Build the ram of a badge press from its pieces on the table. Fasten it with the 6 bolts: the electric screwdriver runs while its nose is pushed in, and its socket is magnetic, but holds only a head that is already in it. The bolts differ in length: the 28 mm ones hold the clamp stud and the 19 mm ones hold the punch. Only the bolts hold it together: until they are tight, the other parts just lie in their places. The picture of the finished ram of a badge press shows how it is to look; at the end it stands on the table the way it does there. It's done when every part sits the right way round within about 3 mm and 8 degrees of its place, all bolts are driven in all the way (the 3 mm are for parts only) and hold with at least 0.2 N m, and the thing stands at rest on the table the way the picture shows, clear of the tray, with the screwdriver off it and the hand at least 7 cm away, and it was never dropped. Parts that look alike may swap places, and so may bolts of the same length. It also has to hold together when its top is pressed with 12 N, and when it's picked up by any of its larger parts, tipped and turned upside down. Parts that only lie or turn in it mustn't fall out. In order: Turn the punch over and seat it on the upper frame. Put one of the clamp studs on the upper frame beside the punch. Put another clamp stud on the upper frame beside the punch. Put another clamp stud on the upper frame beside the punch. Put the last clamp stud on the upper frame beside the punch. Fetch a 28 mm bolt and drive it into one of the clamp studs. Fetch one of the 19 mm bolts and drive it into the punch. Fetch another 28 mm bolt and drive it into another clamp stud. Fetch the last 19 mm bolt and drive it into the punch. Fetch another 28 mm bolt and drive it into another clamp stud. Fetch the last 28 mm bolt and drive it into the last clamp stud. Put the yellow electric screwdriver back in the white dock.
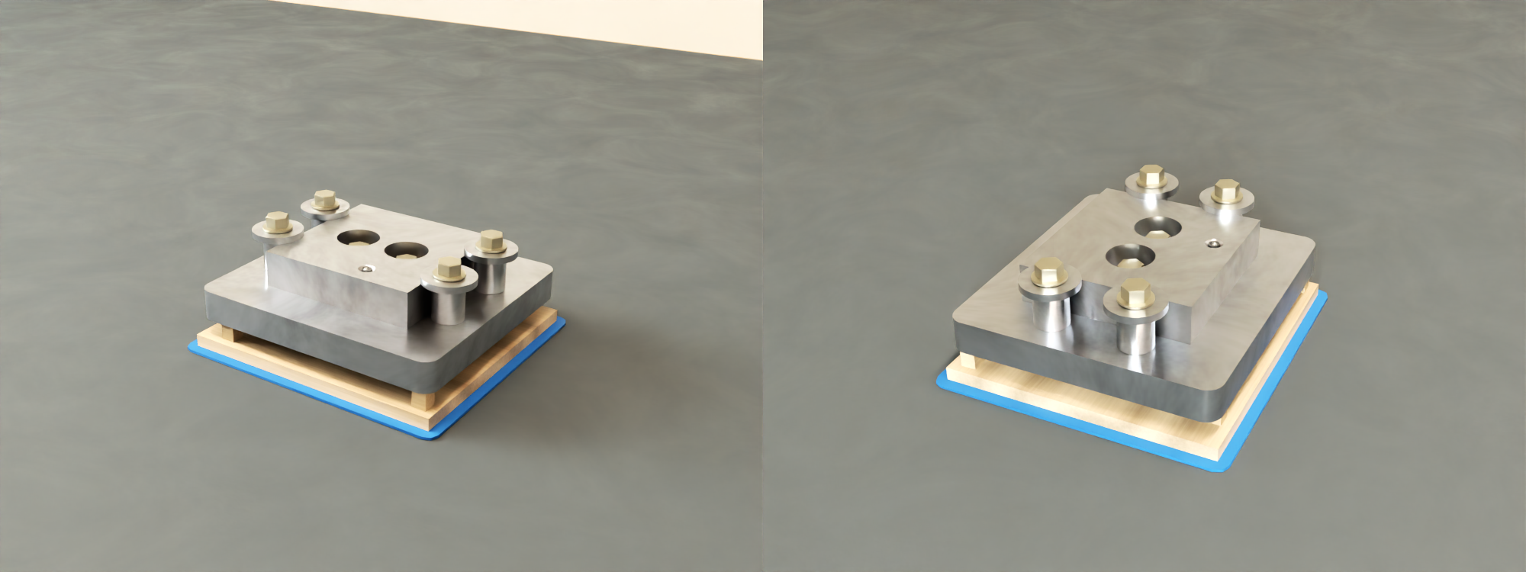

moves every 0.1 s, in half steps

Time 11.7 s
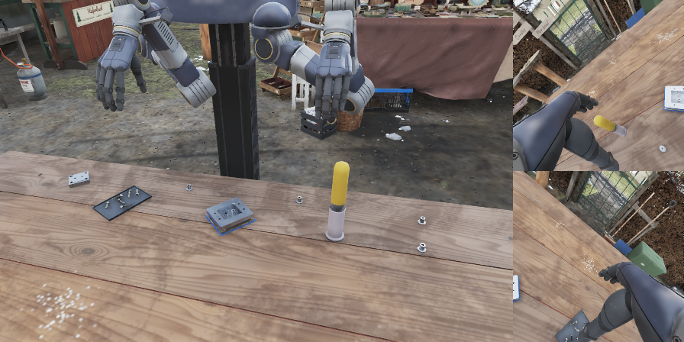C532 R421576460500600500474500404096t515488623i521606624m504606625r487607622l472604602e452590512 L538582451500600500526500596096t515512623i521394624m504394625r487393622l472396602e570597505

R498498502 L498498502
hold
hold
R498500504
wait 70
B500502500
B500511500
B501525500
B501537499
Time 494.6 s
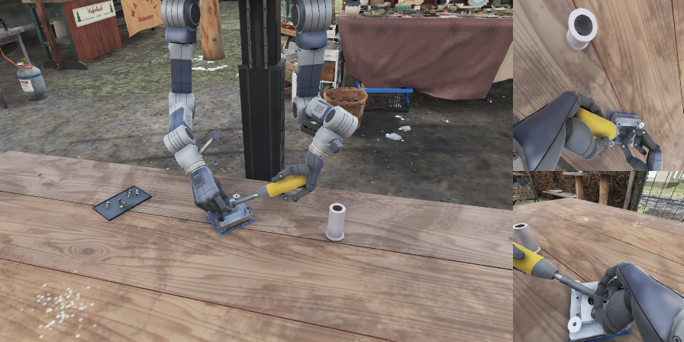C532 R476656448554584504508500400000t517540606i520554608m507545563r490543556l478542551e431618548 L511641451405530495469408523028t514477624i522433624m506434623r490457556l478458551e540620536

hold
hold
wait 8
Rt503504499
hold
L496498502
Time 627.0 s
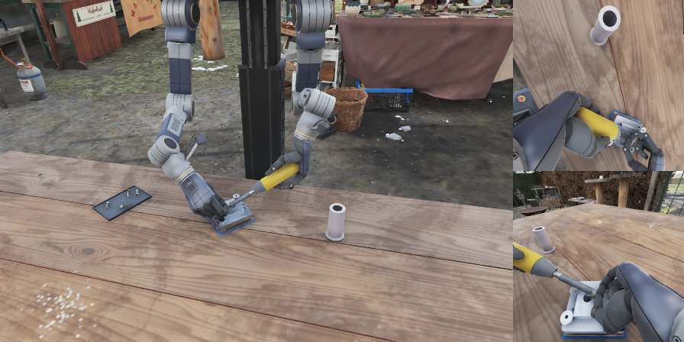C532 R474656448561578516525500403000t518540606i519555607m507545562r490543556l478542551e431617542 L508638457412543477454412514024t516475625i523435625m507436623r490457556l479458551e539619547

L494498501
Ri501494496 L492498501
hold
L492498501
hold
L490500499
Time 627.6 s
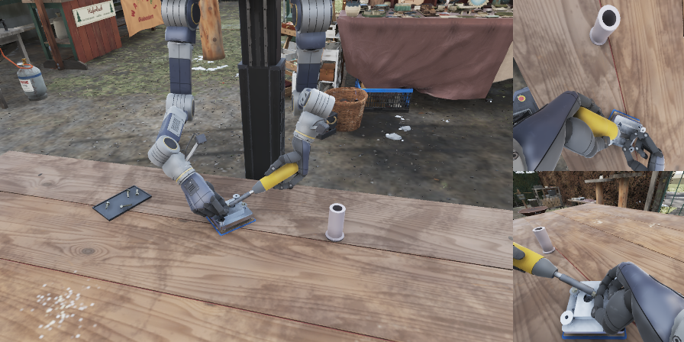C532 R474656448561578516525500403000t517540605i519555607m507545562r490543556l478542551e431617542 L507638457412543477454412514024t516475625i523435625m507436623r490457556l479458551e539619547

hold
L490500499
hold
hold
Lt503473491
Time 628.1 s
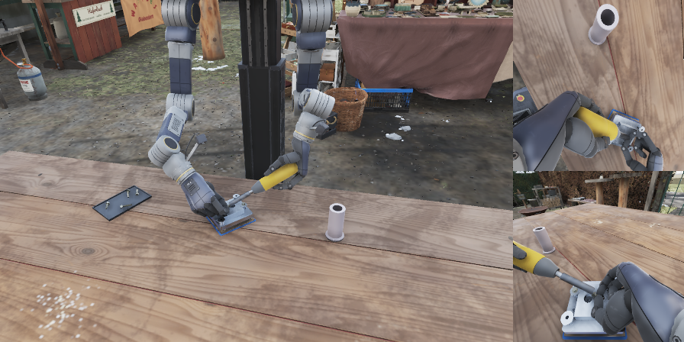C532 R474656448561578516525500403000t517540606i519555607m507545562r490543556l478542551e431617542 L507638456412542477454412514024t515475625i522435625m507436623r490457556l479458551e539619546

hold
L490502503
Lt504472491i498515495
Lm499512495
hold
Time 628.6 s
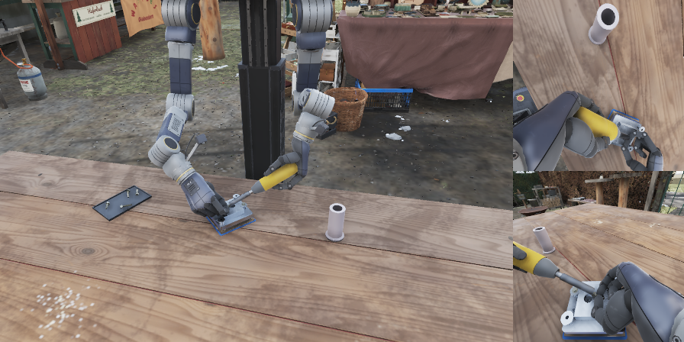C532 R474656448561578516525500403000t517540606i519555607m507545562r490543556l478542551e431617542 L507638456412542477454412514024t515475625i522435625m507436623r490457556l479458551e539619546

hold
hold
hold
hold
hold
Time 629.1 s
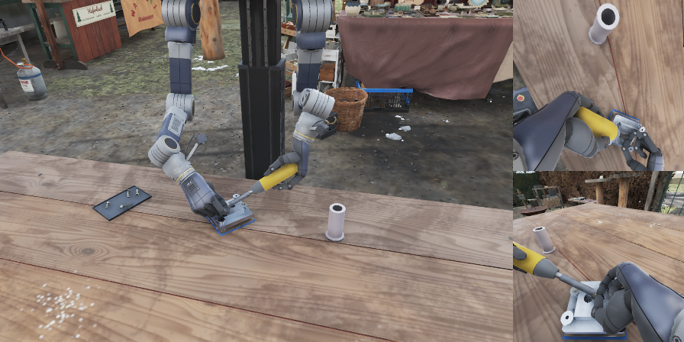C532 R474656448561578516525500403000t517540606i519555607m507545562r490543556l478542551e431617542 L507638456412542477454412514024t515475625i522435625m506436623r490457556l479458551e539619546

L492500501
hold
hold
hold
hold
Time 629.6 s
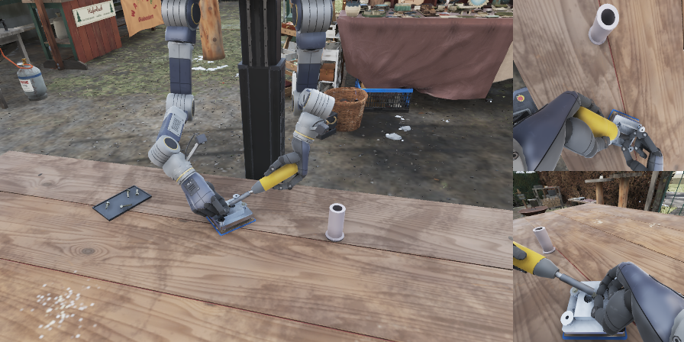C532 R474656448561578516525500403000t517540606i519555607m507545562r490543556l478542551e431617542 L507638456412542477454412514024t515475625i522435625m506436623r490457556l479458551e539619546

hold
hold
Lt503472491
hold
hold
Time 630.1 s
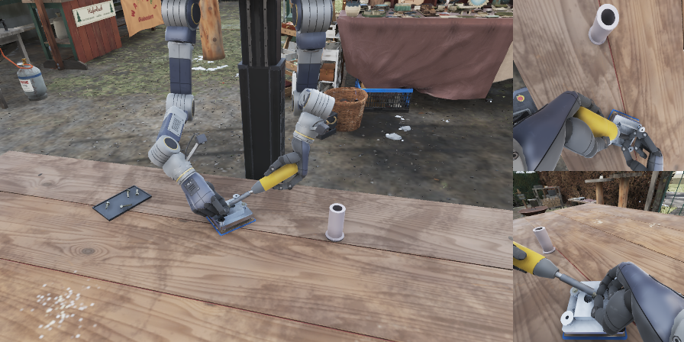C532 R474656448561578516525500403000t517540606i519555607m507545562r490543556l478542551e431617542 L507638456412542477454412514024t515475625i522435625m506436623r490457556l479458551e539619546

hold
hold
hold
Lt504472491
hold
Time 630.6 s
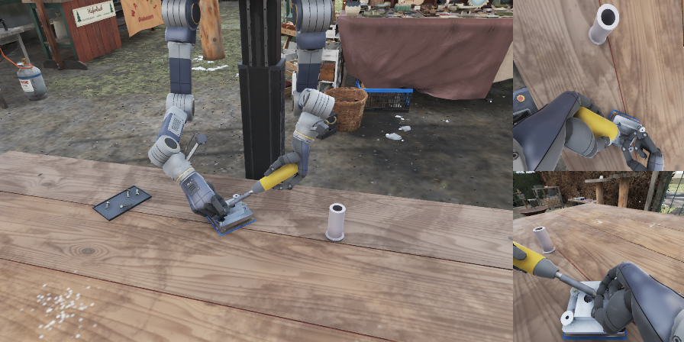C532 R474656448561578516525500403000t517540606i519555607m507545562r490543556l478542551e431617542 L507638456412542477454412514024t515475625i522435625m506436623r490457556l479458551e539619546

hold
L490500501
L488502503
hold
L488502503
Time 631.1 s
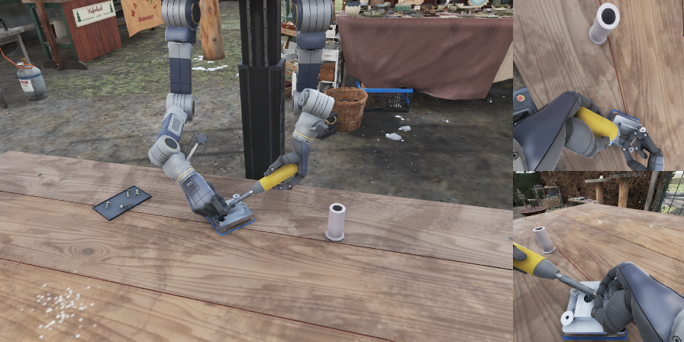C532 R475656448561578516525500403000t517540606i519555607m507545562r490543556l478542551e431617542 L507639456412543477454412514024t515475625i522435625m506436623r490457556l479458551e539619547

hold
L486500502i499516494m499513494
Rt501504498i501495498 Lt502468488i500514496m499511496
Rt501504498i501497500 Lt502471489i500515496m500510497
hold
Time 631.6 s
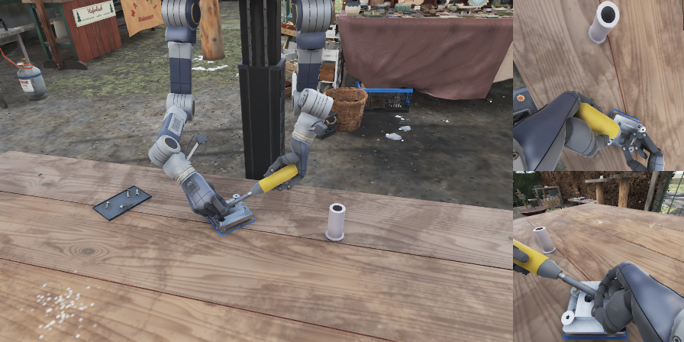C532 R475656448561578516525500403000t518541606i520552606m507545562r490543556l478542551e431617542 L506639457412543477454412514020t516471624i523434625m506437623r490457556l479458551e540619547

Rt500505498i500497499 L492500499t502473490
L492502499t502475491
Ri501495497 Lt502477492i498515495m500509497
L490502503t502478493i498514496m500508498
R496500502i501494496 L489502505t502479493m500507498
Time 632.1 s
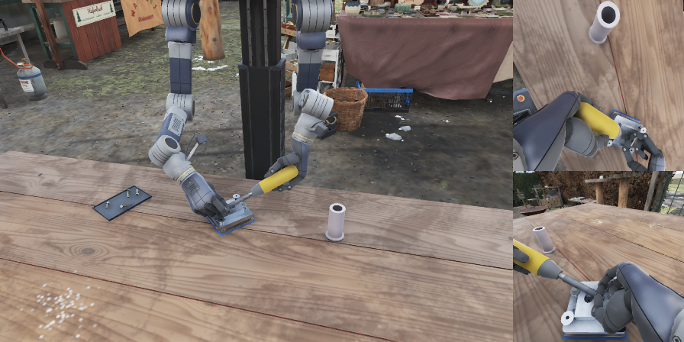C532 R475656448561578516525500403000t518542606i520554608m507545562r490543556l478542551e431617542 L507639456413543477454413514020t516471624i524434625m506437624r490457556l479458551e540619547

R496500502500500500500 L489500505t502480494i498513496
L489498505
R496500502t501505497 L488498503t502481494m500506498
Ri502492495 L486496502t502482494i498512496
L488496499
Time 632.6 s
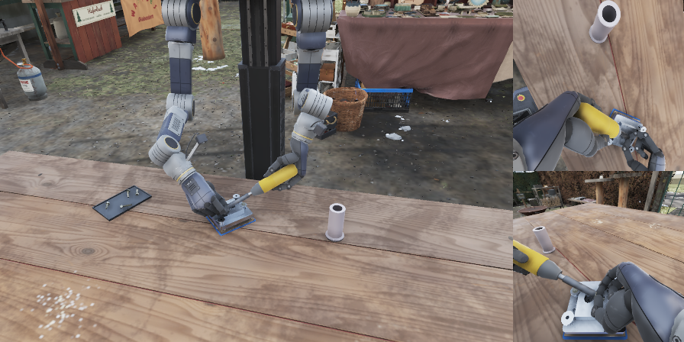C532 R475656448561578516525500403000t518541607i519555609m507545562r490543556l478542551e431617542 L506639457413543477453413514021t516471624i524434625m506437624r490457556l479458551e540619547

Lt502482495
Lt501480494i498514496m500507498
L492500501t501478493i498515496m500508497
hold
Rt500507495i500495498
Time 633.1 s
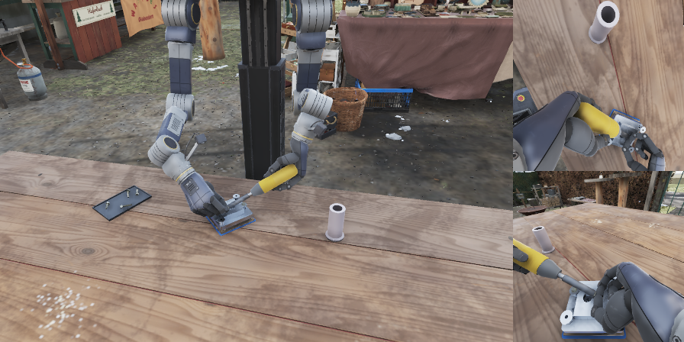C532 R474656448561578516525500403000t518541606i520551606m507545562r490543556l478542551e431617542 L506639457413543477453413514020t517471624i524434625m506438624r490457556l479458551e540619547

R502502502t500507496 Lt501479493
Lt501480493m500507497
R498498502i500496498 L500498502500500500500
Rt500506498i500497499
Rt501506497m500500501
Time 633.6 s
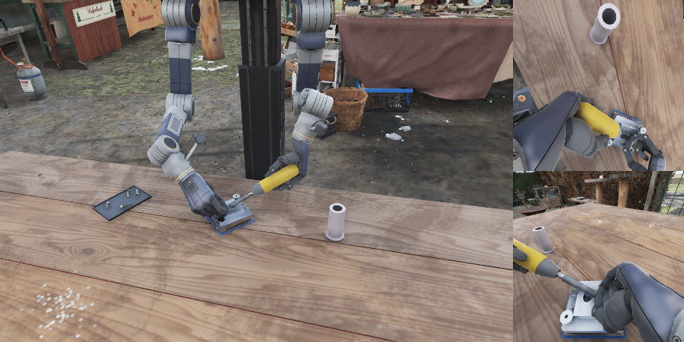C532 R474656448561578516525500403000t517541606i519552607m507545562r490543556l478542551e431617542 L507639457413543477453413514020t516471624i524434625m506438624r490457556l479458551e540619547

Ri501496498
Rt501504498i501497499
R500498502m500500501r500499501l500499501 Lt502480494
Rt501505497
R500500502t501506497i500496498r500500501 Lt502481494
Rt501506496i500495497
R498498502t501506497i500496498m500500499r500501499l500501499 Li498514496
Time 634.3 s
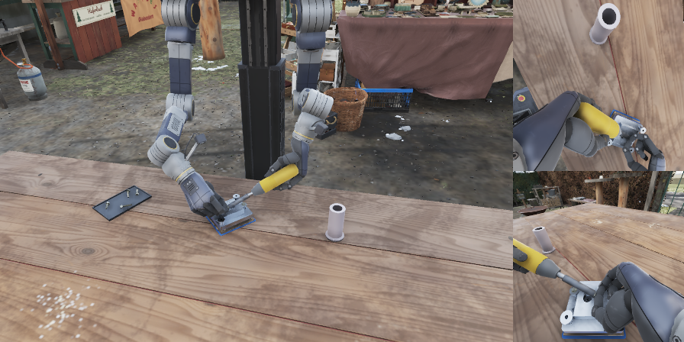C532 R474656448561578516525500403000t518542606i519552607m507545564r490543557l478541552e431617542 L507639457413543477453413514020t516471624i524434625m506438624r490457556l479458551e540619547

Rt500504498i500498499m500500501r499500500l501500500 Lt502482495m500506498
R500500502i501497499r500499501l500500501
Rt501505497i501496498
Rt501506497
R498498502m500500499r500501499l500500499
Ri501495497 Lt503483495i498513496
R500502502t501505497i500496498
Rt501506497i500495498 Lm500505498
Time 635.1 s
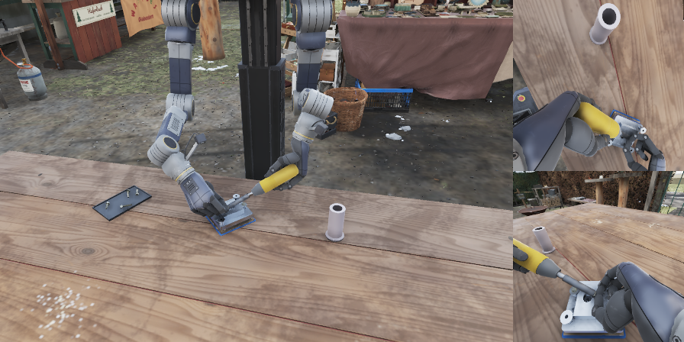C532 R474656448561578516525500403000t517542606i520552607m507544564r490543557l478541552e431617542 L507639457413543477453413514021t517472624i523434625m506438624r490457556l479458551e540619547

R500498502t501505497i500496498 Lt501483495
Rt501504498i501497499m500500501r500499501l500500501
R500500502
Rt501505497i501496498
R498500502
Rt501506496i501495497m500500499r500501499l500500499
R500500502
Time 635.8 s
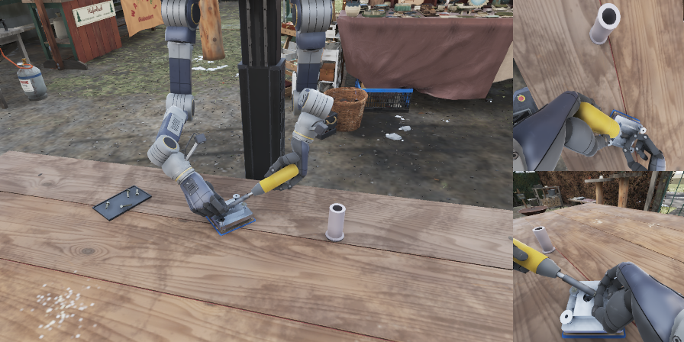C532 R474656448561578516525500403000t518542606i520552607m507544564r490542557l478541552e431617542 L507639457413543477453413514021t517472624i523434625m506438624r490457556l479458551e540619547

Ri500495498m500501498 Lt501484495
R500498502t501505497r500500499l500501499
Rt500503498i499497499m500500501r500500501l501500500
R500500502t501504498l501500501 Lt501483495i498514496
Rt501505497i501496498 Lt501482495
Rt501506497 Lm500506498
Ri501495498m500500499r500500499l500500499
hold
Rr500500498l499500499 Lt501483495m500505497
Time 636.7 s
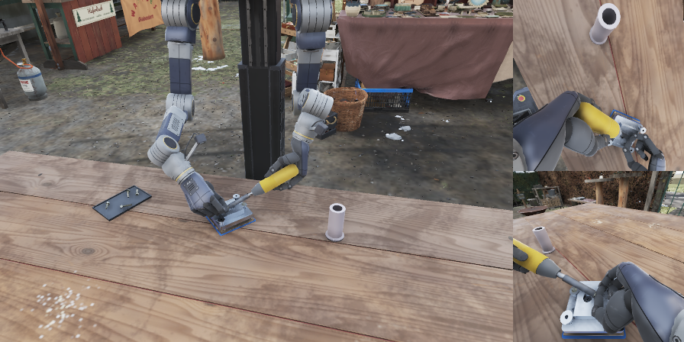C532 R474656448561578516525500403000t517542606i519552607m507545563r490543557l479541551e431617542 L507639457413543477453413514020t517472624i523434625m506438624r490457556l479458551e540619547

hold
hold
Rm500500499
hold
Lt501482495m500506498
hold
hold
Lm500506497
Lt501483495
hold
Lt501484495
hold
hold
Lt501483495
hold
Lt502482495
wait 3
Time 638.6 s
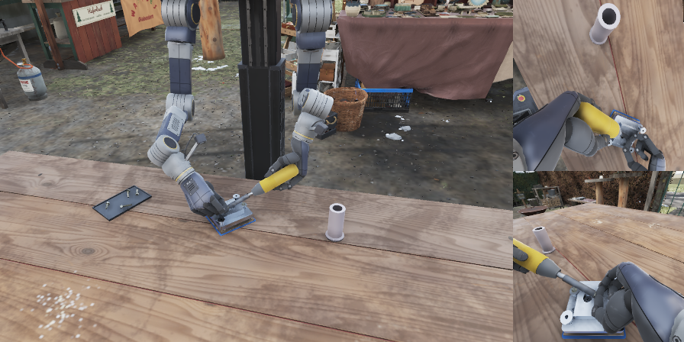C532 R474656448561578516525500403000t517542606i519552607m507545563r490543556l478541551e431617542 L507639457413543477453413514021t517472624i523434625m506438624r490457556l479458551e540619547

Lt501483495
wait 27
L496498502
Rt500503498i500498499m499500504r500499502l501500501 L498498504
Rt500497499i499504500m499500507r500498507l501499503 L500496504
Rt500493501i499508501m499501508r500498506l500498505 L504496504t501484495
Rt500494500i499506501m500499507r500499507l500499504
Rt500491502i499510501r500499505l500499505 L504496502
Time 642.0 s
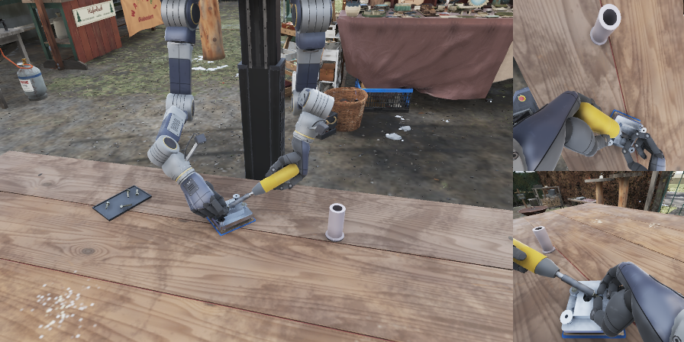C532 R474656448561578516525500403000t518537606i518558608m506545571r490541562l479540556e431617542 L507639457413543477453413514021t517472624i523434625m507438624r490457556l479458551e539619547

Rt500492502i499506500m500499503l500499504
Rt500492502m500500502 L502496502
Rt500495500
Ri500499500
Rt499497499i500501500
R500498502
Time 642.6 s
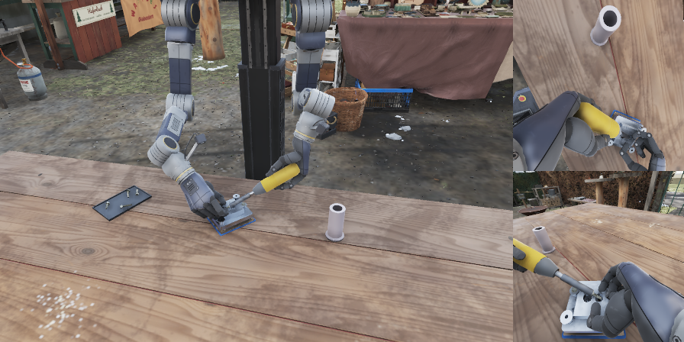C532 R474656448561578516525500403012t518527606i518564608m506544574r490540566l479539559e431617542 L508638457413543477453413514021t517472624i523434625m507438624r490457556l479458551e539619547

R500496502t499500500i500501500
R498492502t500501500i500499500
R496486502t500504499i500496499m500500498r500501499l500501499
R492480501t501506498i501494498m500500497r500500497l501500497 L502496502
R486478500t500501500i500501500m500500501r500500501l501500500 L504494504
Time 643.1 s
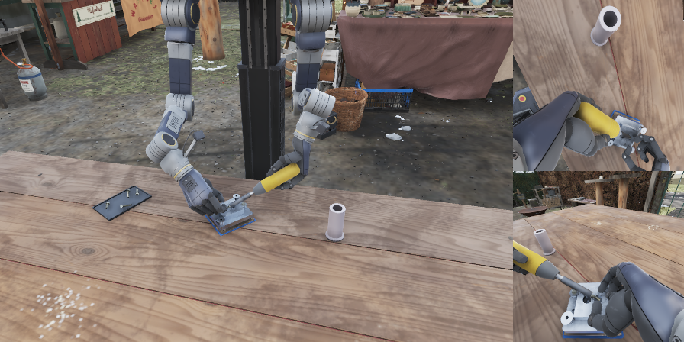C532 R473653448561578516525500403006t518531605i518561607m506544572r490540564l479539558e431617542 L508638457413543477453413514021t517472624i523434625m507438624r490457556l479458551e539619547

R475474495m500500502r500500501l500500501 L509490505
R465474492500500498500t500498501 L511486505
R457476491 L515480506
R451482492502500498500 L517472506t500484495
R448486490 L515464506498504498500
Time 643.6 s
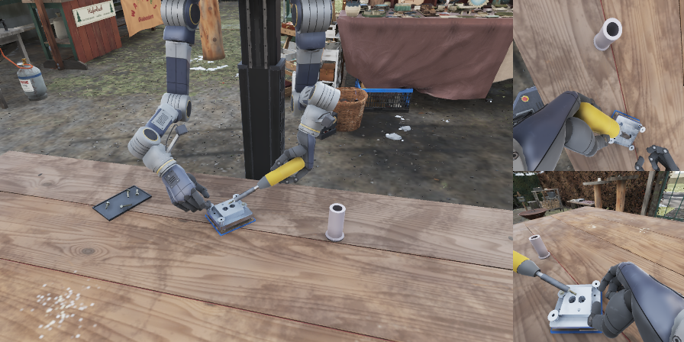C532 R463647445562577516525500403010t518529606i518565608m506544574r490540566l479539559e429616539 L511634458413543477453413514021t517472624i523434625m507438624r490457556l479458551e539619546

R448490488500500498500 L508458503494510497500
R450494488500500498500 L498458498489520493500
R450496488500500498500 L487460495484530488500t502484495
R450498488500500498500 L477464491478540484500
R450500488502500498500 L468466488474546483500
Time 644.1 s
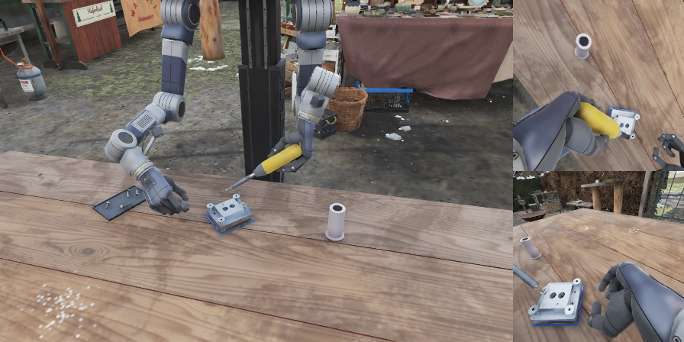C532 R448646441564575516525500403010t518529606i518565608m506544574r490540566l479539559e424613534 L509623457414550494451422539020t516472624i523434625m507438624r490457556l479458551e540620537

R452502487 L464470488474548481500
R456502489500500498500t500499500i500501500 L464472488474548481500
R465502492 L467474490472548481500
R475504497 L467476490472548481500
R488502501 L467476490474548481500
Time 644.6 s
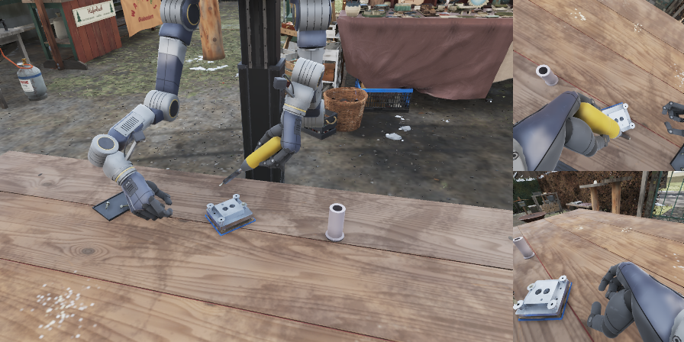C532 R439647438565574516525500403011t518528606i518566608m506544574r490540566l479539559e420610529 L500618454426565514463442573021t516472624i523434625m507438624r490457556l479458551e542620525

L467476490474546483500
L465476492474546483500
L465476492474548481500t503483495
L465478492474548481500
L465480492474546481500
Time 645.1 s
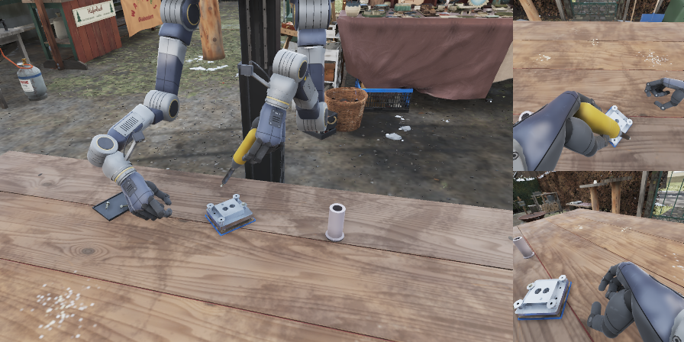C532 R438647438565575516525500403011t518528606i518566608m506544574r490540566l479539559e420609529 L490613451452584525497469595020t516472624i523434625m507438624r490457556l479458551e541617513

L463482494474546483500
L463484496474548483500
L465486494472548481500
L465486494472548481500
L463484494474548483500
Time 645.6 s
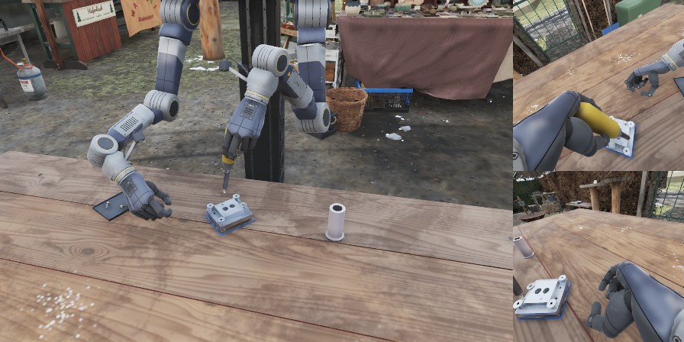C532 R438647438565575516525500403011t518528606i518566608m506544574r490540566l479539559e420609529 L481610449479596518537490592020t517472624i523434625m507438624r490457556l479458551e540614504

L465486496474548483500e502482462
L467490496474546483500
L471494495476542483500
L476500499480534486500
L484508500487524491500m500505498
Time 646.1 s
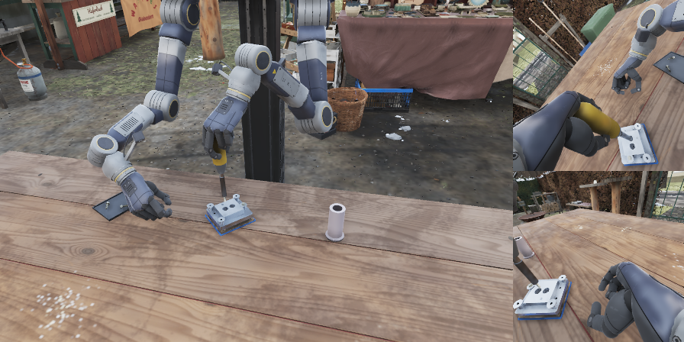C532 R438647438565575516525500403011t518528606i518566608m506544574r490540566l479539559e420610529 L474609447499600501569499573020t517472624i523434625m507439624r490457556l479458551e540610496

L490514501494512497500
L496516502t501483496
L498512502
L500506502500500500500t501484496i498513496m500504498
Li498512496
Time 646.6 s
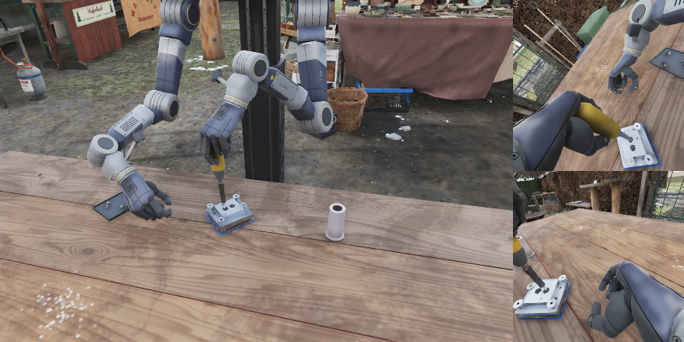C532 R438647438565575516525500403011t518528606i518566608m506544574r490540566l479539559e420610529 L473613447501600500571500570020t517472625i523434625m507439624r490457556l479458551e540611498

L500498502t501486496i498511497m500503499
Li499511497
Lt501487496m500502499
Li499510497
Lt500488497
Lt501487497i498511497
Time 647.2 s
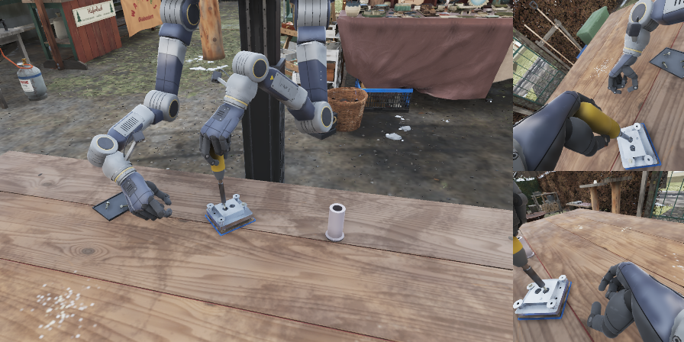C532 R438647438565575516525500403011t518528606i518566608m506544574r490540566l479539559e420610529 L472613447500600500571500570021t517472625i523434625m507438624r490457556l479458551e540611498

Lt501486496m500503498
hold
hold
Li499512496
Lt502485496
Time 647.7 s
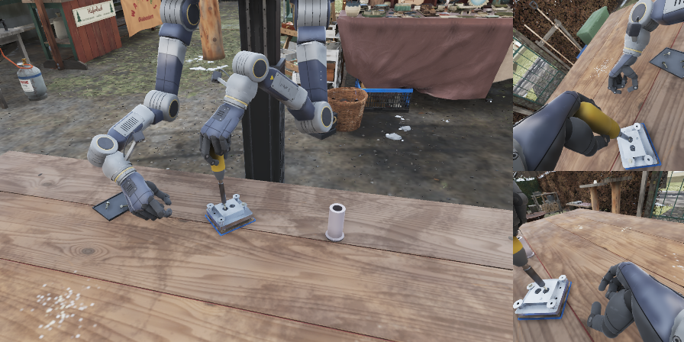C532 R438647438565575516525500403011t518528606i518566608m506544574r490540566l479539559e420610529 L472613447500600500571500570021t516472625i523434625m507438624r490457556l479458551e540611498

Lm500504498
Lt502484495
Li498512496
hold
Lt502483495i498513496
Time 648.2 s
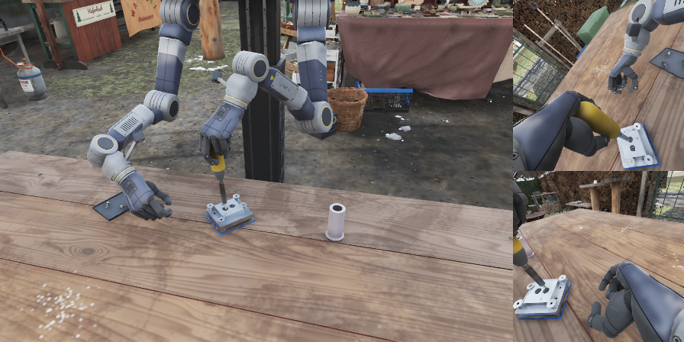C532 R438647438565575516525500403011t518528606i518566608m506544574r490540566l479539559e420610529 L472613447500600500571500570020t517472624i523434625m507438623r490457556l479458551e540611498

Lt502482495m500505498
hold
Lt501482495
hold
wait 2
Lt501483495i499513496m500504498
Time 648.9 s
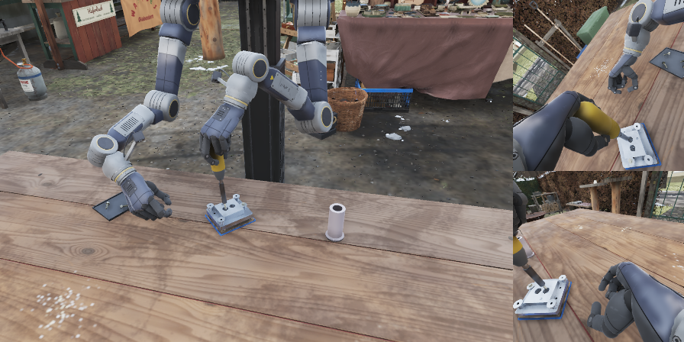C532 R438647438565575516525500403011t518528606i518566608m506544574r490540566l479539559e420610529 L472613447500600500571500570020t517472624i522434625m507439623r490457556l479458551e540611498

hold
hold
hold
hold
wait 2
Lt501484496
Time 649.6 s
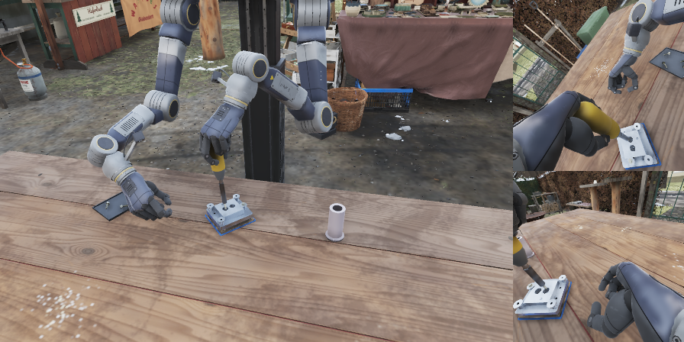C532 R438647438565575516525500403011t518528606i518566608m506544574r490540566l479539559e420610529 L472613447500600500571500570020t517472624i523434625m507438623r490457556l479458551e540611498

hold
Lm499504499
hold
Lm500503499
Lt502485495i499512496
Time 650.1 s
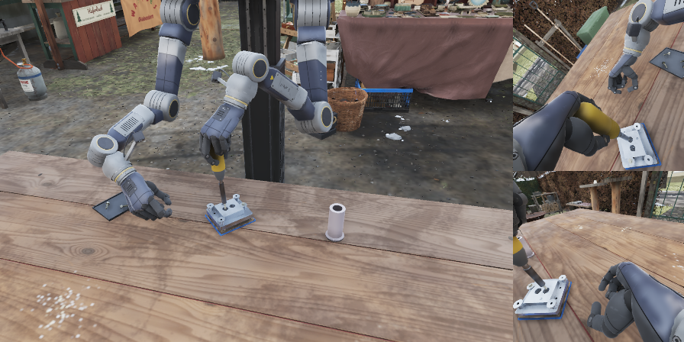C532 R438647438565575516525500403011t518528606i518566608m506544574r490540566l479539559e420610529 L472613446500600500571500570020t516472625i523434625m506439624r490457556l479458551e540611498

Lt502485496
hold
hold
hold
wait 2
Li498511497
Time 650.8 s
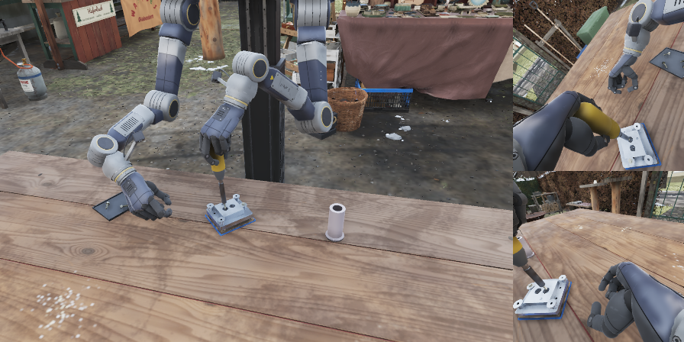C532 R438647438565575516525500403011t518528606i518566608m506544574r490540566l479539559e420610529 L472613447500600500571500570021t516472625i524435625m507439624r490457556l479458551e540611498

hold
hold
Lt502486496
hold
hold
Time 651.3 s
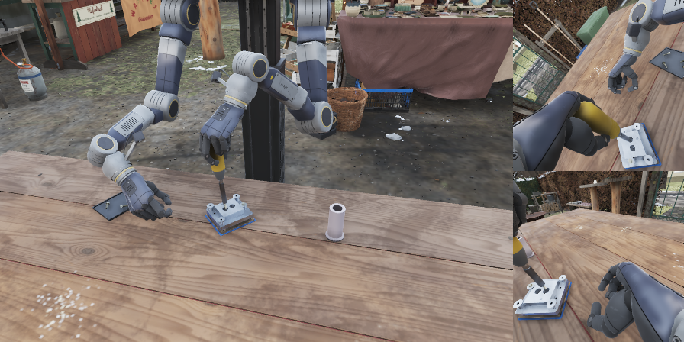C532 R438647438565575516525500403011t518528606i518566608m506544574r490540566l479539559e420610529 L472613447500600500571500570021t517472625i523434625m507439624r490457556l479458551e540611498

hold
hold
hold
hold
hold
hold
hold
Lm500502499
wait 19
Lt501486496
hold
hold
hold
hold
hold
hold
hold
hold
hold
hold
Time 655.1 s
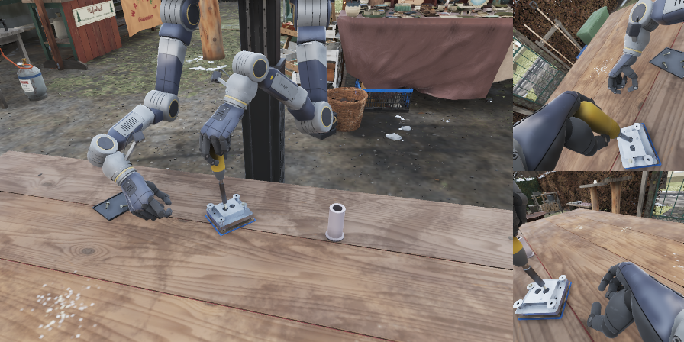C532 R438647438565575516525500403011t518528606i518566608m506544574r490540566l479539559e420610529 L472613447500600500571500570021t517472625i523434625m507438624r490457556l479458551e540611498

hold
hold
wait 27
L502496502
L504496500502500502500t502486496
L508496497505500505500
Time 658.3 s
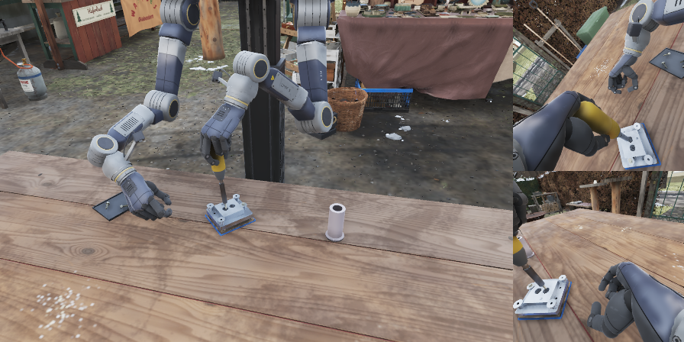C532 R438647438565575516525500403011t518528606i518566608m506544574r490540566l479539559e420610529 L473613446500600501571500570021t517472625i523434625m507438624r490457556l479458551e540611498

L510498497505500507500
L508498497505500507500
L508496497505500505500
L508496499502500504500
L506498499502500504500
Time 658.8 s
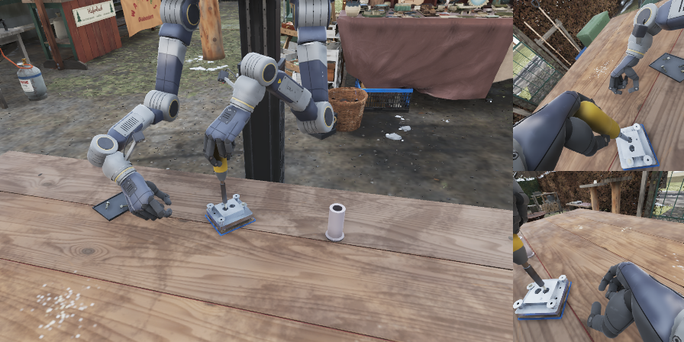C532 R438647438565575516525500403011t518528606i518566608m506544574r490540566l479539559e420610529 L475613445495600505571501570021t517472625i523434626m507438624r490457556l479458551e541612499

hold
hold
hold
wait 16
Lt501486496
hold
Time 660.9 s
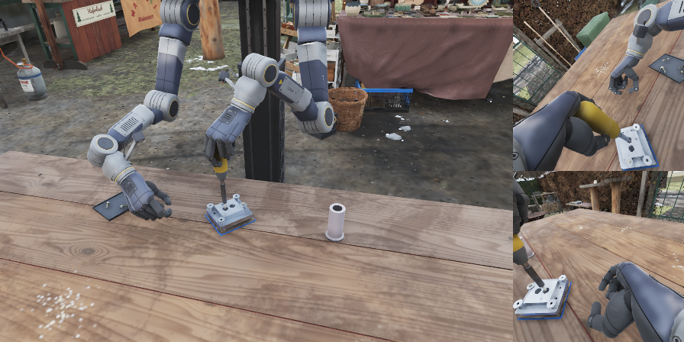C532 R438647438565575516525500403011t518528606i518566608m506544574r490540566l479539559e420610529 L475614445494600505571501570021t517472625i523434625m507438624r490457556l479458551e541612499

hold
hold
hold
hold
hold
hold
hold
Lt502486496
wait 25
